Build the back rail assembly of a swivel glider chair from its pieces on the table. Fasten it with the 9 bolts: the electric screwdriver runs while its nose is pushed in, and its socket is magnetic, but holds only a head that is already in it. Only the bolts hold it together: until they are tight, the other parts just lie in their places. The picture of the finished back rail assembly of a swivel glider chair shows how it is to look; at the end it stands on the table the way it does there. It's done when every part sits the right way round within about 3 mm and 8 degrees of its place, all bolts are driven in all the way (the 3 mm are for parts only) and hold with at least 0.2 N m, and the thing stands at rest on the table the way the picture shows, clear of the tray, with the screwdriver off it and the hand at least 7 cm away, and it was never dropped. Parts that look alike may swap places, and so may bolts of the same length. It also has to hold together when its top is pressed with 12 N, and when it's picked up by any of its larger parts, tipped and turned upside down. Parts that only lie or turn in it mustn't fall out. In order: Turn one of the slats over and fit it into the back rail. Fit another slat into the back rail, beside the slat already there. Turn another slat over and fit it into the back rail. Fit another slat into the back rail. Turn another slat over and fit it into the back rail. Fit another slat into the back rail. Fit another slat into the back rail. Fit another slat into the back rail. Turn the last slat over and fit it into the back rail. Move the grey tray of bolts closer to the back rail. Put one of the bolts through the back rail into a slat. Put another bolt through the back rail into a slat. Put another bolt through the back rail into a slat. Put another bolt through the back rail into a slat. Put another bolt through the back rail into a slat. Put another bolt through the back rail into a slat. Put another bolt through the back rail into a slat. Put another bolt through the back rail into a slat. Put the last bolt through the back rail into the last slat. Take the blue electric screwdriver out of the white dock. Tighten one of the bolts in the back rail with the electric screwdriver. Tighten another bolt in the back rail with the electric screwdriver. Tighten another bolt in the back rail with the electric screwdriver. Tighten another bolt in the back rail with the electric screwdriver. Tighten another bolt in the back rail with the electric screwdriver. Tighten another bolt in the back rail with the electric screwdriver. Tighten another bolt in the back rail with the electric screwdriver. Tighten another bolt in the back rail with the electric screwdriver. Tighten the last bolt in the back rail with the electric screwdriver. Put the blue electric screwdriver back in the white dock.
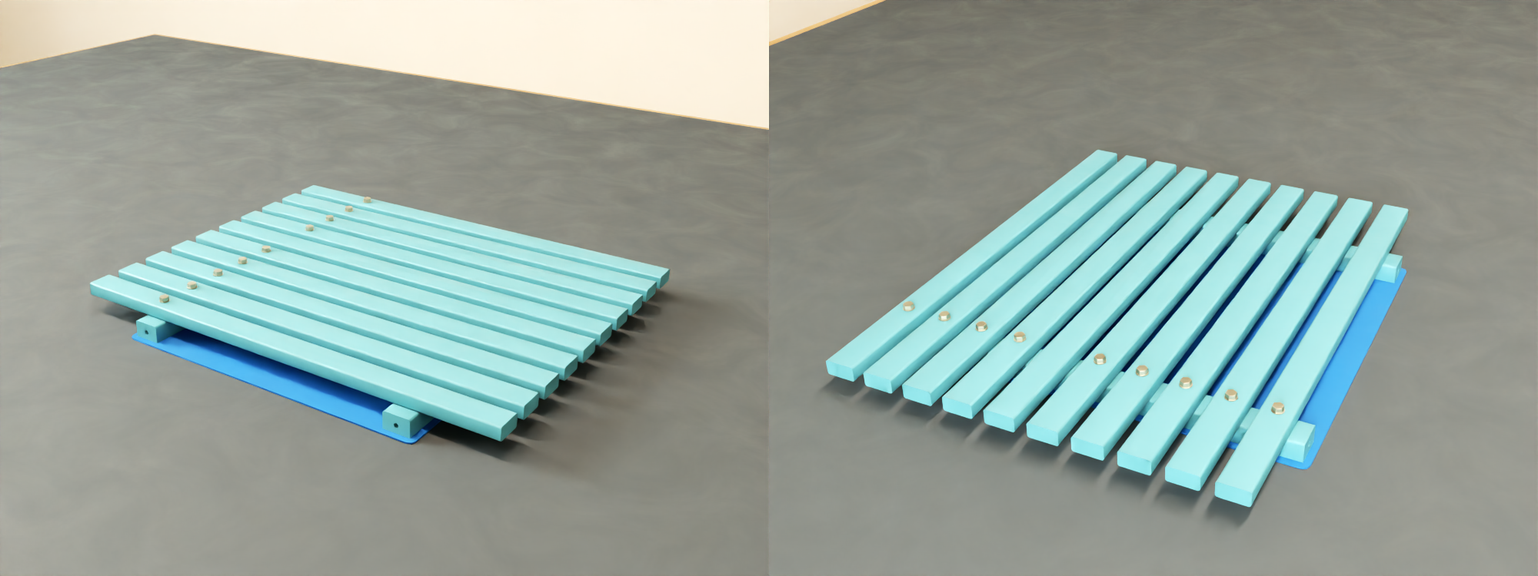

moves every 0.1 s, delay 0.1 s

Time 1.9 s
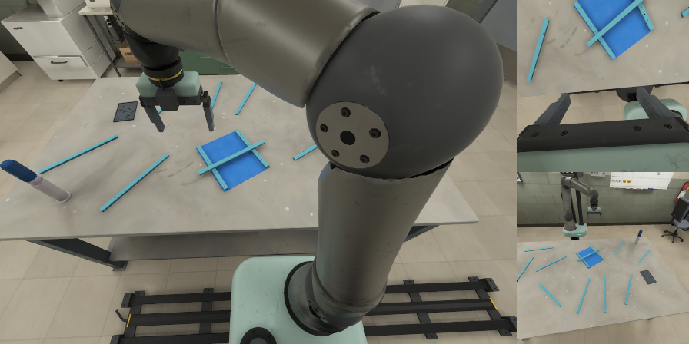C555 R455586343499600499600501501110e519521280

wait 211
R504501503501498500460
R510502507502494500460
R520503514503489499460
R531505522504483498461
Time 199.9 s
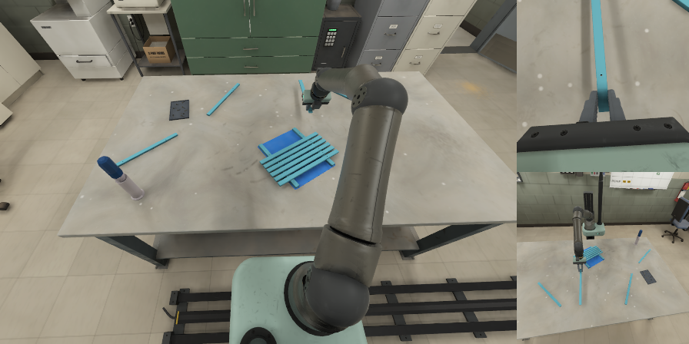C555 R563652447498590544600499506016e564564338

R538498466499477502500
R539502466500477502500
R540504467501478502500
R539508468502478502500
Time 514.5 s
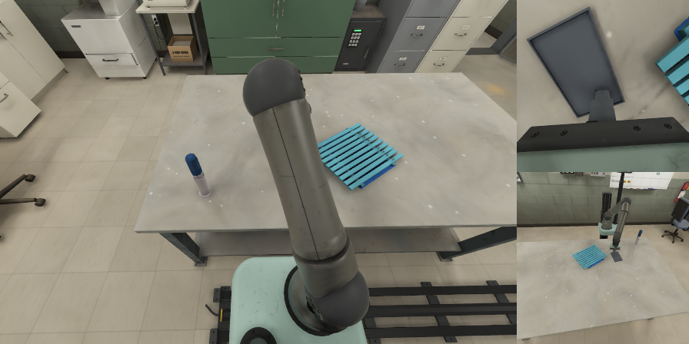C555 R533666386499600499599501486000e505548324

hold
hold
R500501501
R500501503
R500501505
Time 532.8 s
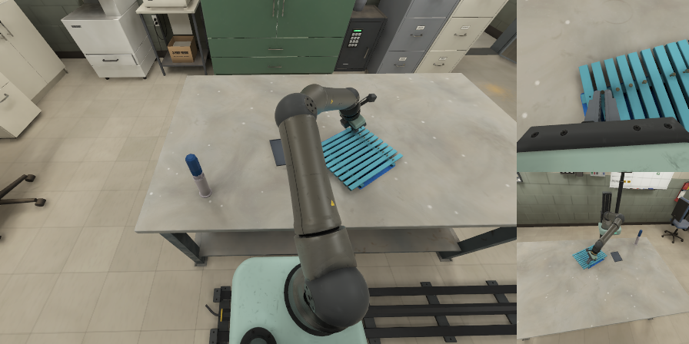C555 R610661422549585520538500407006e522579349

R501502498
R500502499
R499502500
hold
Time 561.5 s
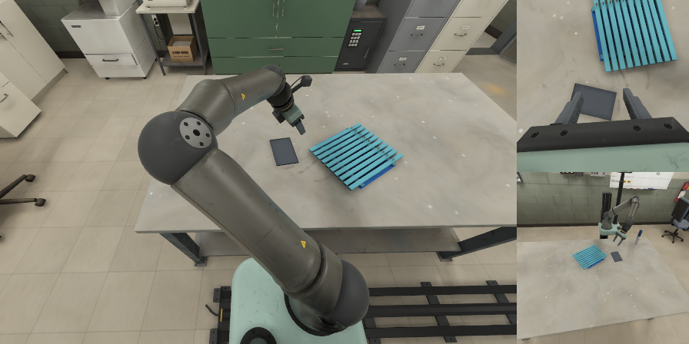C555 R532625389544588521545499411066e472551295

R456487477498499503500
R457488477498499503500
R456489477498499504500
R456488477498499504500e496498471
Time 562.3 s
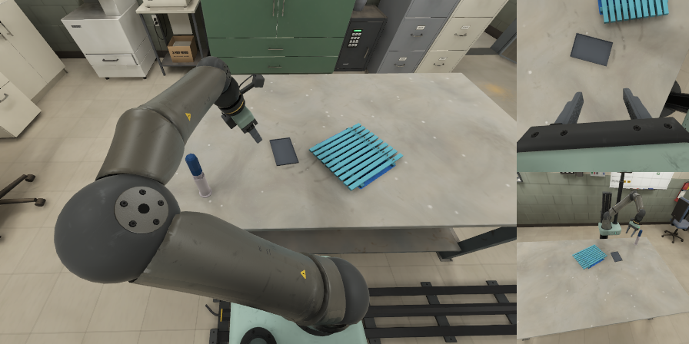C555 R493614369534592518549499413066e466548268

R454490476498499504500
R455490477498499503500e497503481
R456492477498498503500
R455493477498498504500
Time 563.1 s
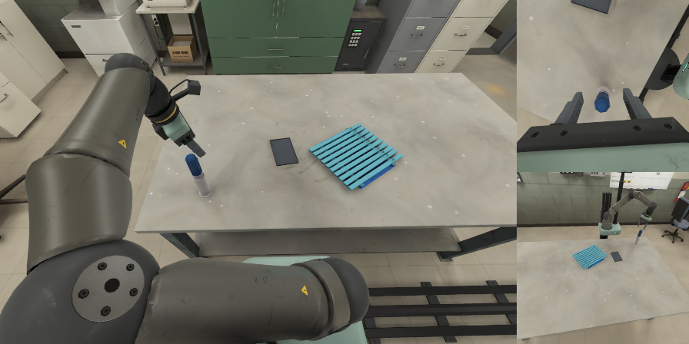C555 R453607349524596514552500415066e465549253

R481509490499499502500
R493510496
R499508500
R501504501
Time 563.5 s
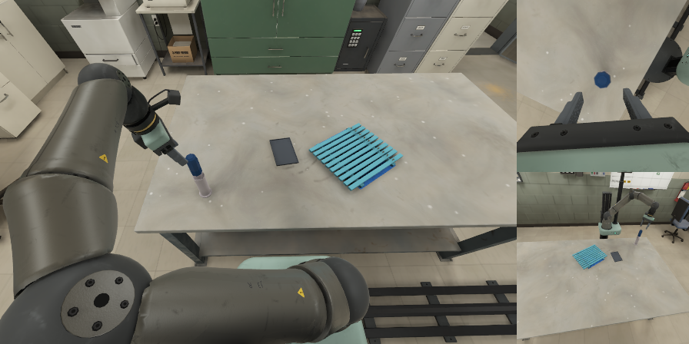C555 R444610344521597514553501415066e463551251

hold
R500500500
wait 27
R500501500
R501504501500499500500
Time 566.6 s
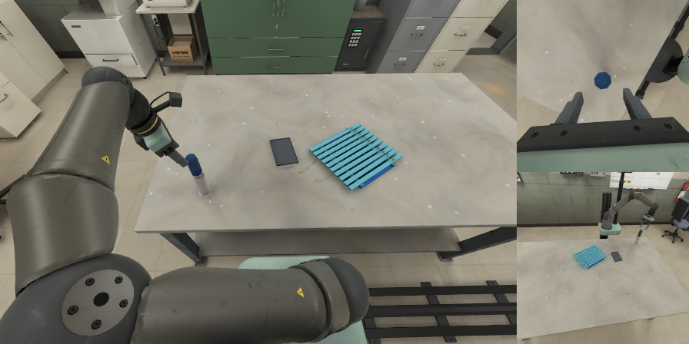C555 R444611344521597514553501415066e463551251

R503509502500498500500
R506517503500497501500
R507525504500497500500
R508532505500498500500e492509501
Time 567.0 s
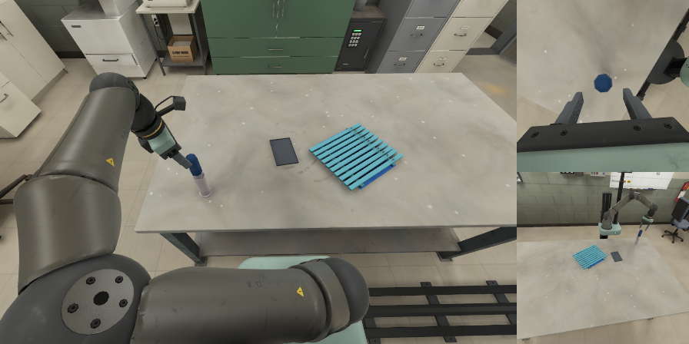C555 R445615345520597514556501417066e463552251

R507535505
R507531505
R505525504
R504515502
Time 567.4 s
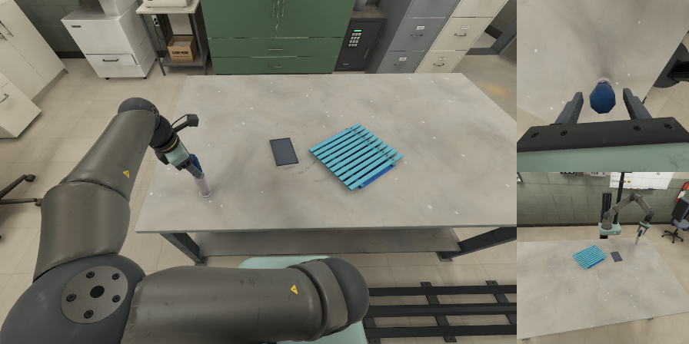C555 R448629347520597514557500418066e460556252

R502507500
R501503500
hold
hold
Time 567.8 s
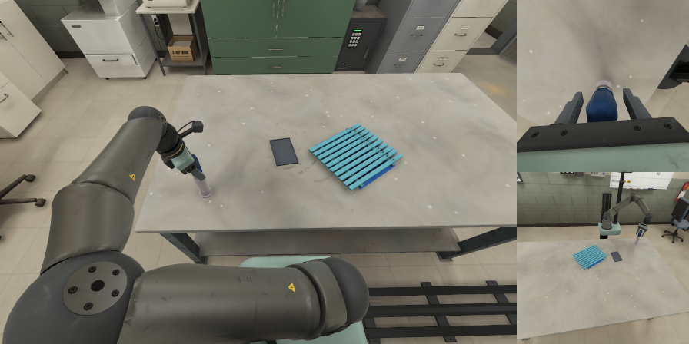C555 R449634348520597514557501418066e459557253

hold
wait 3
R500500500500500500460
R500500500500500500460
R500500500500500500460
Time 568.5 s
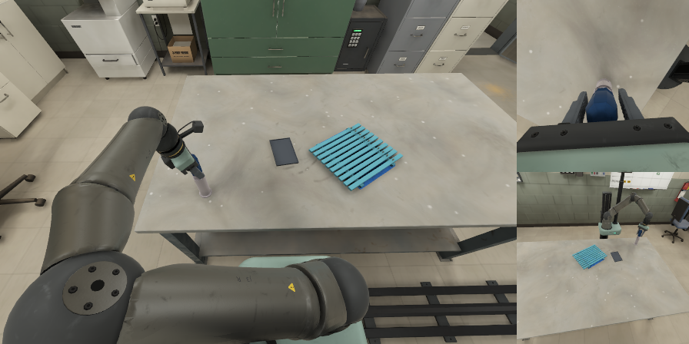C555 R450634348520597515557501418036e459557253

R500500500500500500490
R500500500500500500490
R500500500500500500490
hold
R500496500
R500492500
R500482500
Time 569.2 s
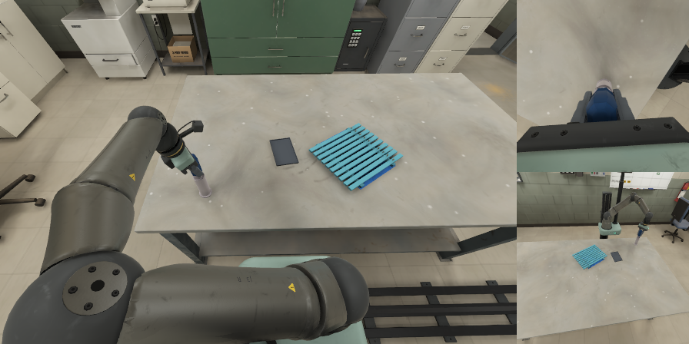C555 R450633348520597514557501418033e459556253

R499473501
R499464500e508491498
R500459499
R500456499
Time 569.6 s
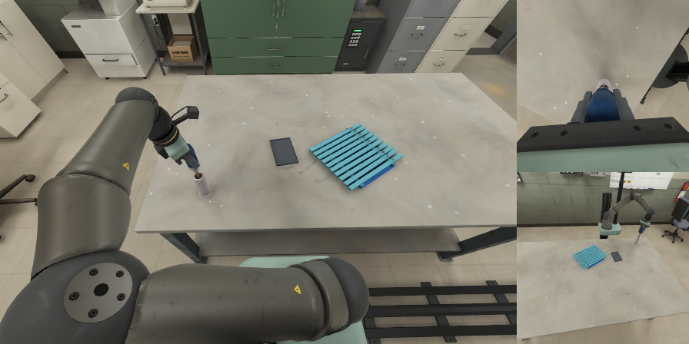C555 R449620348519597515557501418033e462553252

R502456500
R511462502
R522471504e511488501
R536481506
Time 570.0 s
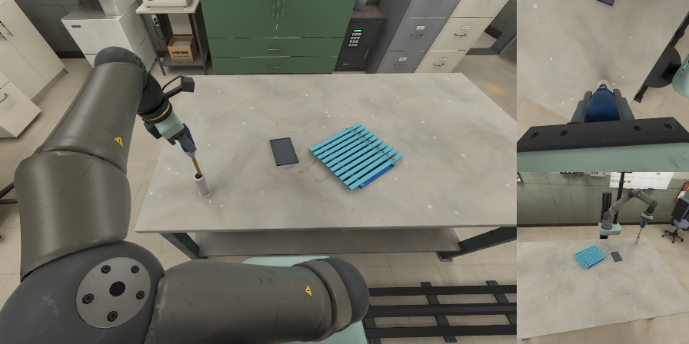C555 R453603348519597515557501418033e468547253

R546489507
R551494509500501500500
R551496510
R550497510500501499500
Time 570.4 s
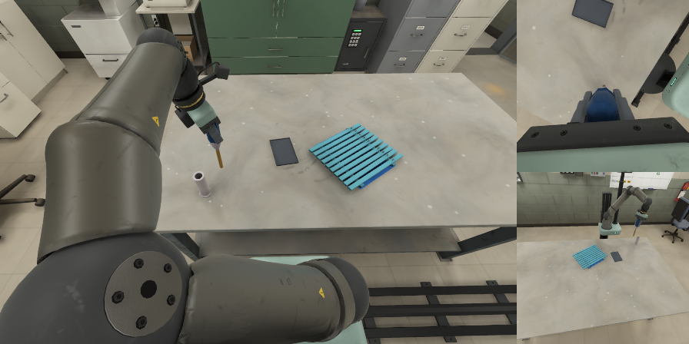C555 R473599351519597514557501418033e474540253

R551497510
R551497510500501500500e513490508
R552497509
R551499509
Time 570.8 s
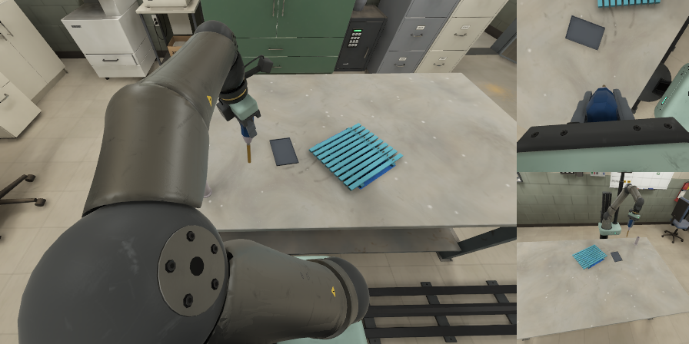C555 R495598356520597514556501417033e481534256

R551500509500501499500
R550501509
R551501509501501500500
R551502509
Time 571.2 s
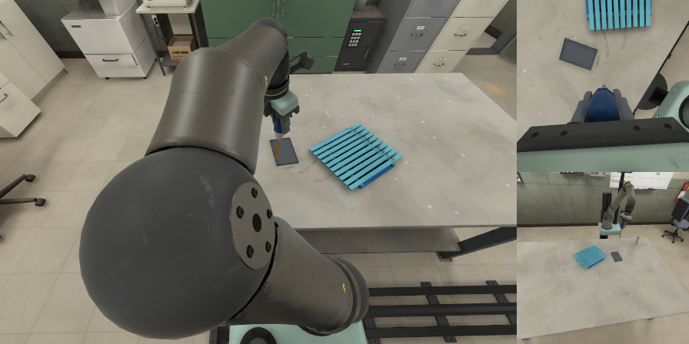C555 R518598359520597514555501416033e488530262

R551501510500501500500
R550501510
R550501510
R551501509500501499500
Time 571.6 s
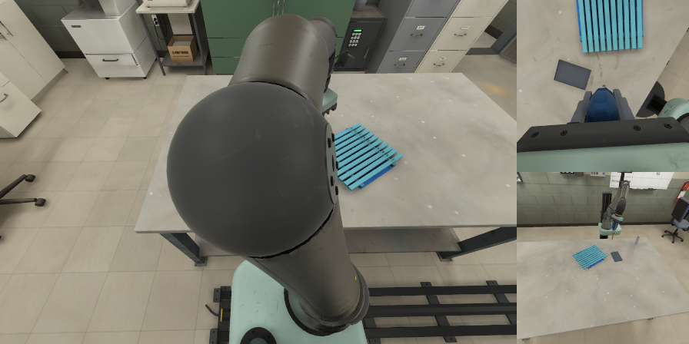C555 R541600363520597514554501416033e498525270

R551501510
R551502509501501500500
R551503509501501500500
R550504510
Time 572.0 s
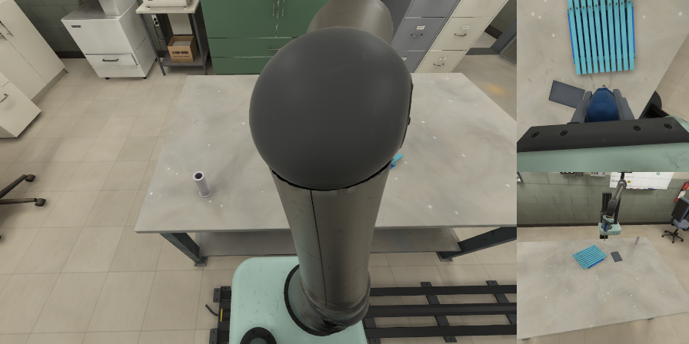C555 R563601367520597514553501415033e510523279

R550506511500501500500
R550506511
R550506511
R550506511
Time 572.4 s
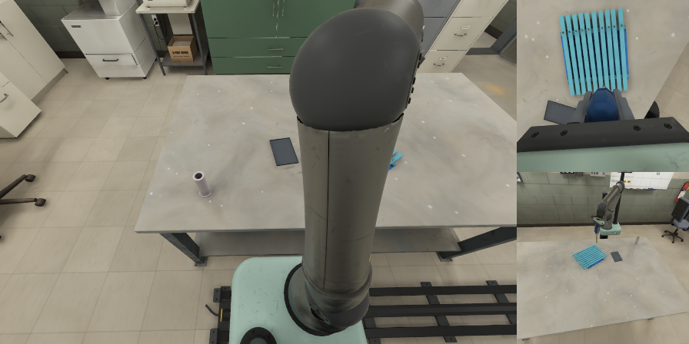C555 R586604372520597513552501414033e518524292

R551507510501501499500
R550508510
R549509509500501500500e524518536
R550511510
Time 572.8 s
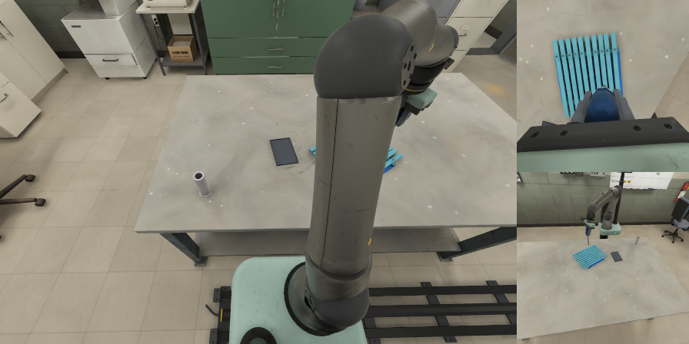C555 R608607376521597513551501414033e528530307

R549512510
R548512509501501500500
R545513508
R536516507
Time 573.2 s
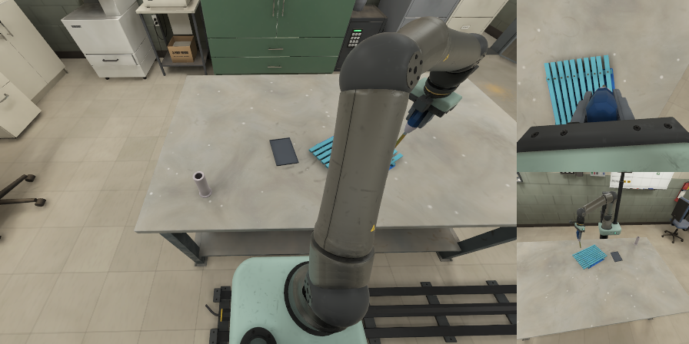C555 R630613379520597513550501413033e541539321

R524519505
R511517504500500499500
R503511502
R499505501
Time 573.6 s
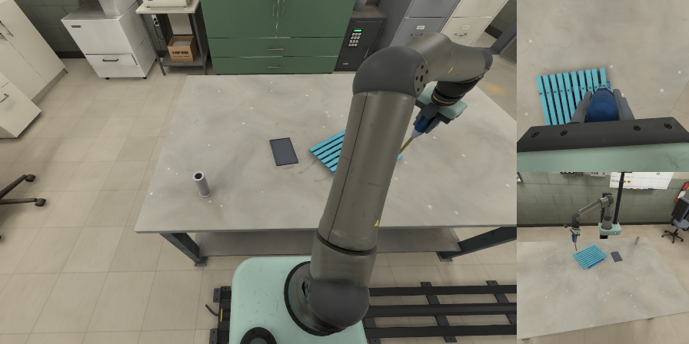C555 R639620381521597513550501413033e551545326

hold
hold
R500499500
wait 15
R499501499
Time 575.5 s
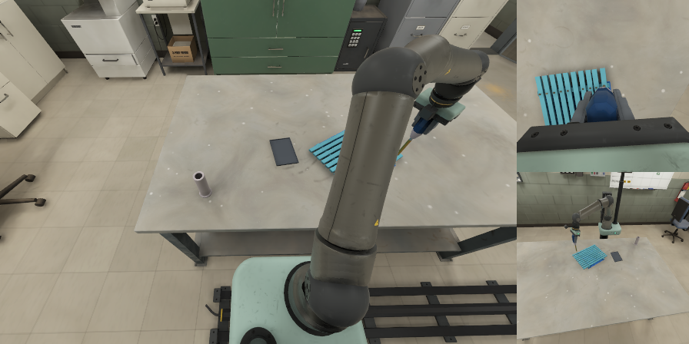C555 R639621381521597513550501413033e551546327

R497506498
R497509498
R498508499
R500505499
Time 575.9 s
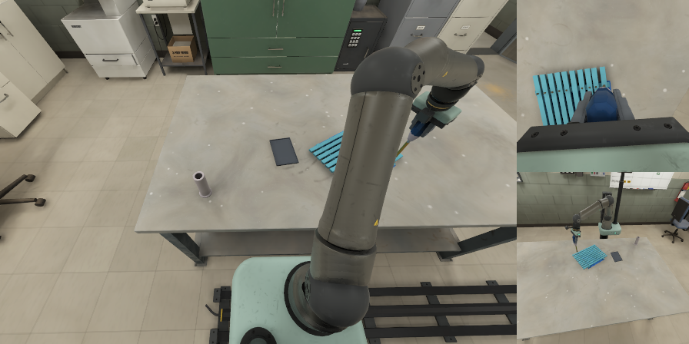C555 R638625380521597513550501413033e550546327

R500503499
Re499503503
R500501500
R500501500
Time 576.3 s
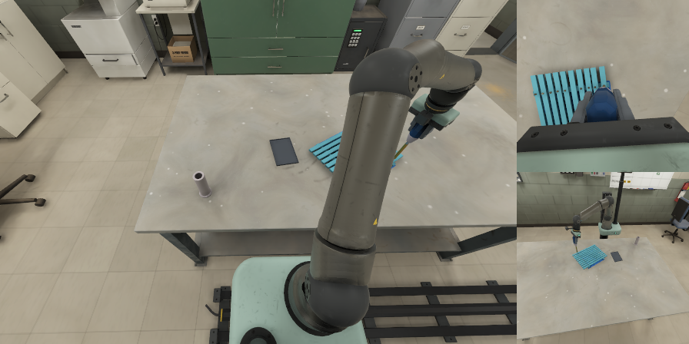C555 R638626380521597513550501413033e550546328

hold
R500500500
R500501500
hold
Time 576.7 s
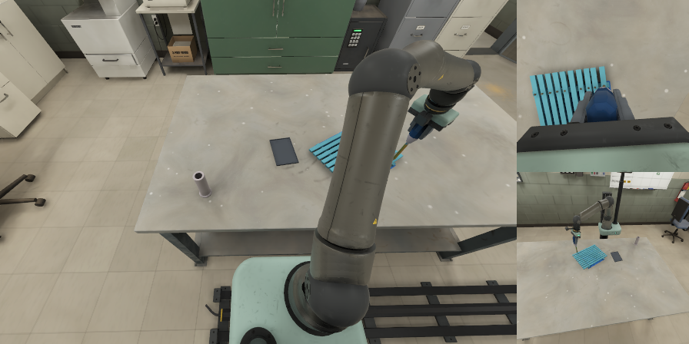C555 R639627380521597513550501413033e550547328

R500500499
R500500499
R499502500
R499503500
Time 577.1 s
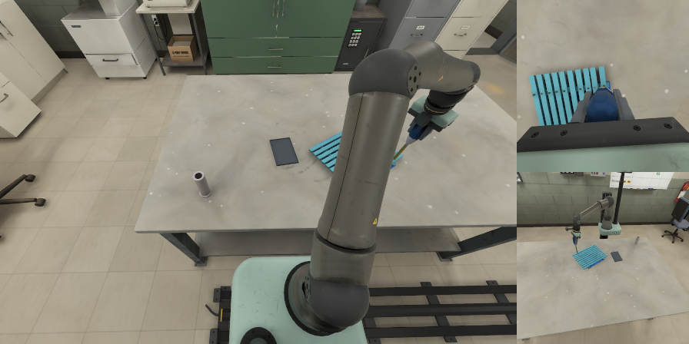C555 R639627380521597513550501413033e550547328

R500505500
R500505499
hold
hold
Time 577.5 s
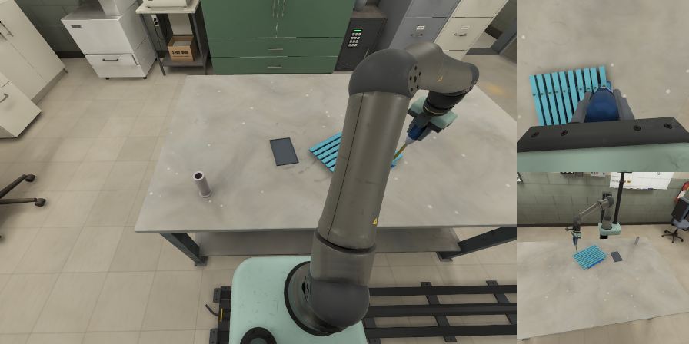C555 R639628380521597514550501413033e550547328

hold
R500502500
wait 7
R500503500
R500504500
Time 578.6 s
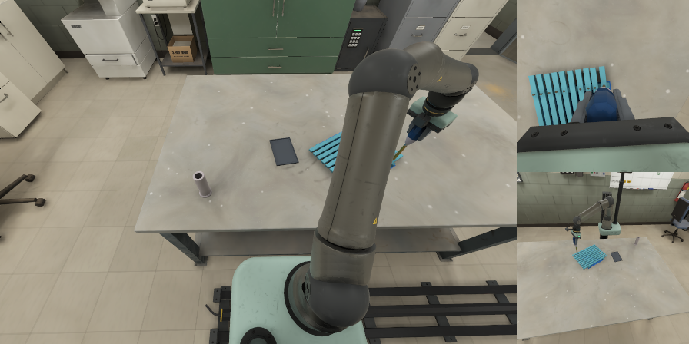C555 R639628380521597513550501413033e550547328

hold
R500504499
hold
R500504500
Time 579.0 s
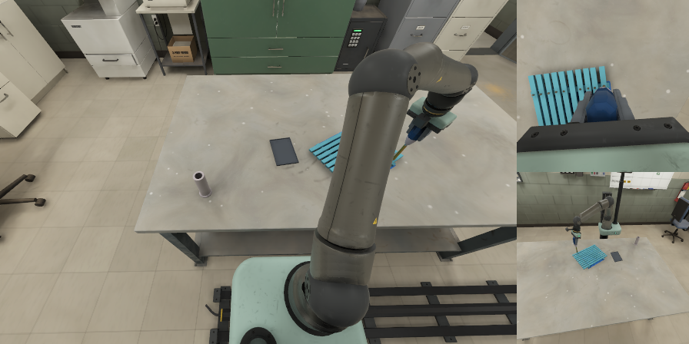C555 R639629380521597514550501413033e550547328

hold
hold
hold
hold
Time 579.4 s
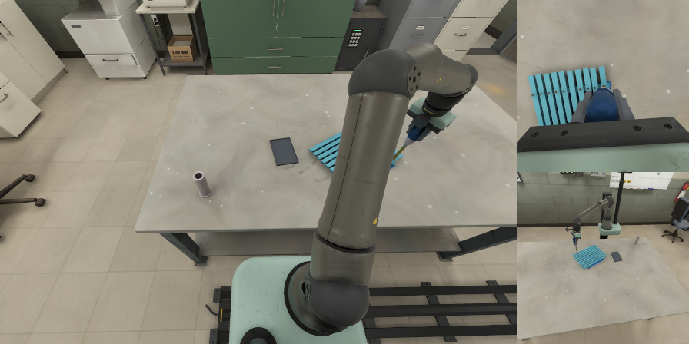C555 R639629380521597513550501413033e550547329

R500504500
hold
hold
hold
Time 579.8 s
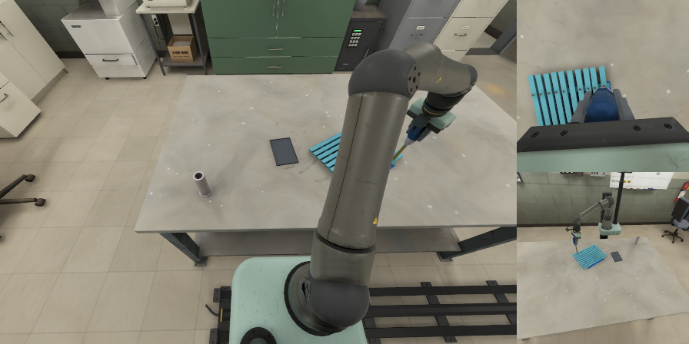C555 R639629380521597513550501413033e550547329

hold
hold
hold
R500504501
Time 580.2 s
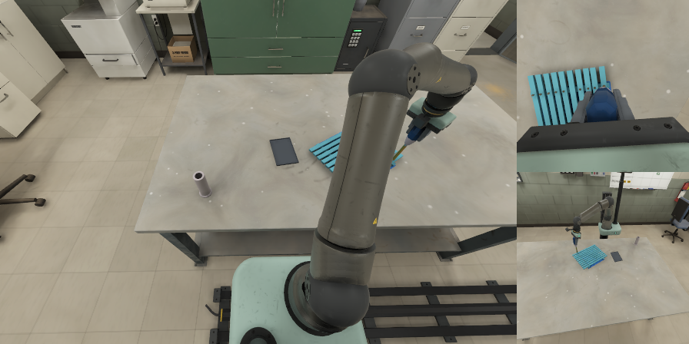C555 R639629380521597513550501413033e550547329

hold
hold
hold
R500504500
